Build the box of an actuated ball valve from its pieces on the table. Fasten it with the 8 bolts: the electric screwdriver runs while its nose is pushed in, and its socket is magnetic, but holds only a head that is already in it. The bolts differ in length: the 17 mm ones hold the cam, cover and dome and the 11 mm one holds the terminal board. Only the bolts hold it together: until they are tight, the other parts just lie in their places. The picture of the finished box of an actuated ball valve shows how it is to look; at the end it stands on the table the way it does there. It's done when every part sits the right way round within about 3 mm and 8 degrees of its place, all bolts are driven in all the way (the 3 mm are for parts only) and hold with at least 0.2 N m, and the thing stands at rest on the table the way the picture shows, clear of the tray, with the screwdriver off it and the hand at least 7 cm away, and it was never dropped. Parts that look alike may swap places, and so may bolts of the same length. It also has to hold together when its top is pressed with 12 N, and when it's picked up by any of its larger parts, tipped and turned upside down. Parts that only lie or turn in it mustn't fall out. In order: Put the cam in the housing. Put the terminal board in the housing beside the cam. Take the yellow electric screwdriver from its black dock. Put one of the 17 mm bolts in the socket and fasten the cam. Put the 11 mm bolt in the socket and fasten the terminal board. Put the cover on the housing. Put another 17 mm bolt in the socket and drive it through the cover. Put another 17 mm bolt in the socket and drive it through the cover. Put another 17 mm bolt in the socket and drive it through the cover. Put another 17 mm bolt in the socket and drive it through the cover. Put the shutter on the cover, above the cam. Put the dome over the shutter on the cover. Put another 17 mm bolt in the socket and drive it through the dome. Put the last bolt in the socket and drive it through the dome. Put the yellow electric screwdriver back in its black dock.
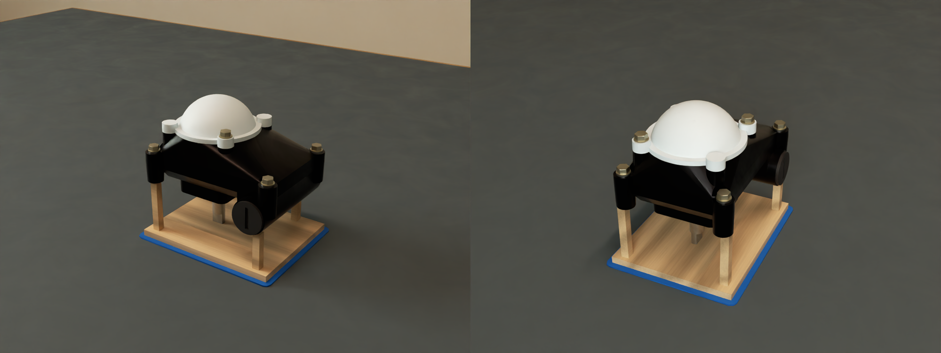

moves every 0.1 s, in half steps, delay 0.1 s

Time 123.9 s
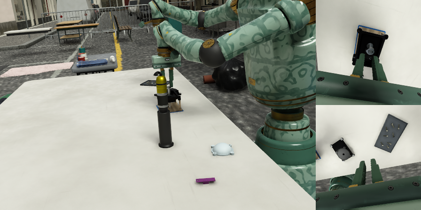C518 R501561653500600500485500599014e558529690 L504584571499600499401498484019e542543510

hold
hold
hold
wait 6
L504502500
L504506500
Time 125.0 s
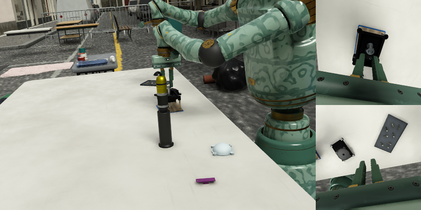C518 R501561653501600500485501599014e558529690 L504584571498600500401498484019e542543510

L504508500
L504512500
L504500500
hold
hold
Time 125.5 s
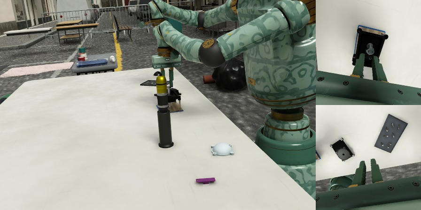C518 R500561653501600500485501599014e558529690 L504584571498600499401498484019e542543510

hold
hold
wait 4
L506498501499502497500
hold
L505500498
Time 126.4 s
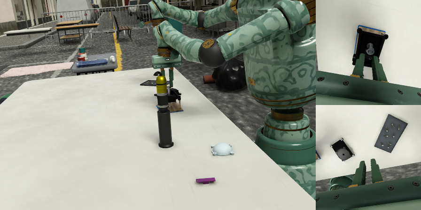C518 R501561653501600500485500599014e558529690 L504584571499600499401499485019e542543510

L505504498500498500500
L506508501
L506510501499500497500
L500498500500500500500
hold
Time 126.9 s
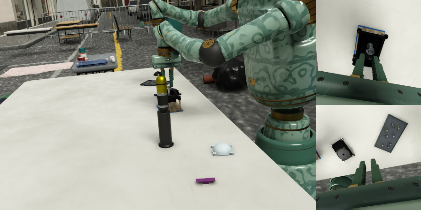C518 R501561653500600500485500599014e558529690 L504584571498600499401498485019e542543510

hold
hold
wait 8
L503504499500498500500
L503506499
L504508500500500500500
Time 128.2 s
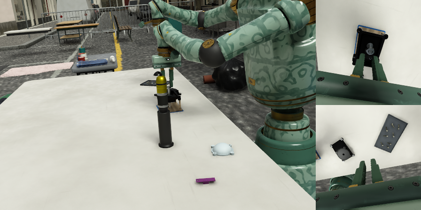C518 R501561653500600500485500599014e558529690 L504584571498600500401498484019e542543510

L504512500500502500500
L500500500500500500500
L500498500
hold
hold
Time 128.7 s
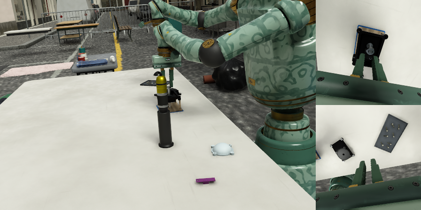C518 R501561653501600500485501599014e558529690 L504584571497600499401497484019e542543510

hold
hold
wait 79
L500500500504500502500
L501498498506500505500
L501498498507502504500
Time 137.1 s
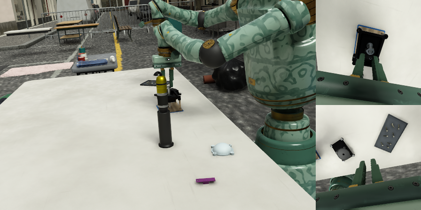C518 R501561653500600500485500599014e558529690 L504584571496600501401496484019e542543509

L500498500509502500500
L500498500509500500500
L500498500511500501500
L500498500509500500500
L500496500508500502500
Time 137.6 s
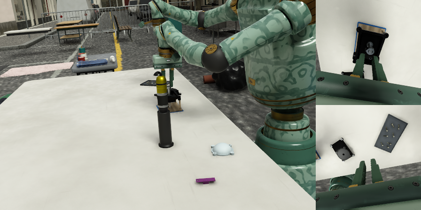C518 R501561653500600500485501599014e558529690 L504584571495599510401497485019e544546505

L500496500506500501500
L500498500504500500500
hold
L502500501502500501500
hold
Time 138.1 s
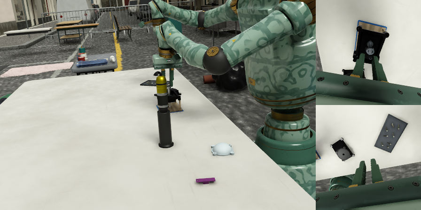C518 R501561653500600500485500599014e558529690 L504584571495599514401497484019e544548504

L500502500
hold
L500502500
L500504500
L501506498
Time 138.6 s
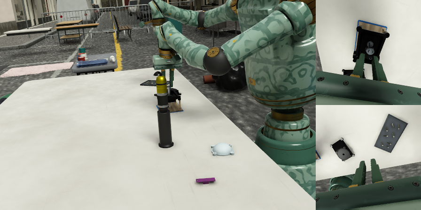C518 R501561653500600500485500599014e558529690 L504584571495599515401497484019e545548503

L501506498
L500506500
L500504500
L500504500
hold
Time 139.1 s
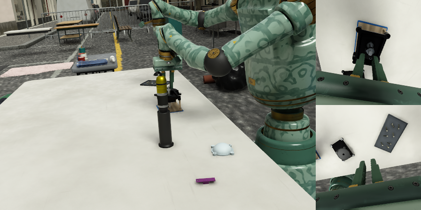C518 R501561653500600500485500599014e558529690 L504586571495599515401497484019e545549503

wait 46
L501502498
L501504498
L501508498
L502508501
L502508501
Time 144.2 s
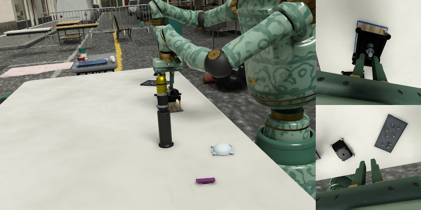C518 R501561653500600500485501599014e558529690 L504587571495599515401497484019e546550503

L502508501
L500508500
L500506500
L500504500
L500506500
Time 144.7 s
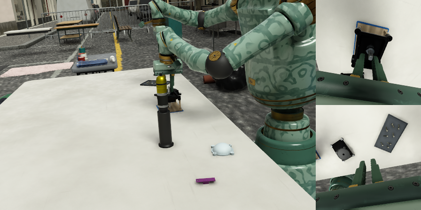C518 R501561653500600500485500599014e558529690 L504589571495599515401497484019e546551504

L503506499
L503506499
L502504501
L502504501
hold
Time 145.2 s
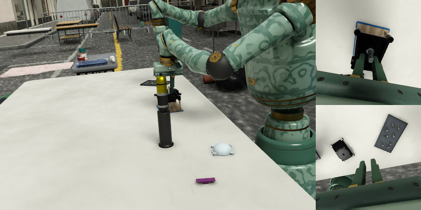C518 R501561653500600500485500599014e558529690 L504591571494599515401497484019e547552504

L503502499
hold
L503504499
hold
L500498500
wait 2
L503500499
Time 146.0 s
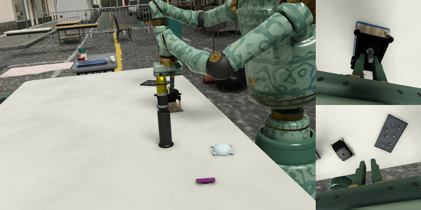C518 R501561653501600500485501599014e558529690 L504591571495599515401497484019e547552504

hold
hold
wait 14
L502500501500500500514
L502500501500500500508
L501498498
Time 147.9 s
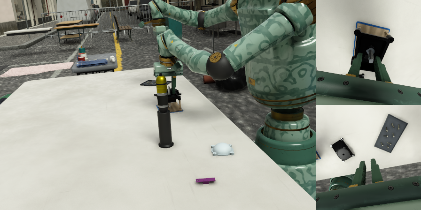C518 R501561653500600500485500599014e558529690 L504591571494599515401497485033e547552504

hold
L500496500
L502494501
L502490501
L500488500
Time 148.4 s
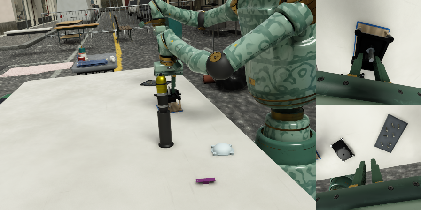C518 R501561653500600500485500599014e558529690 L505591571494599515401497485027e547552503

L500482500
L502476501
L502468501
L501456498
L501456498
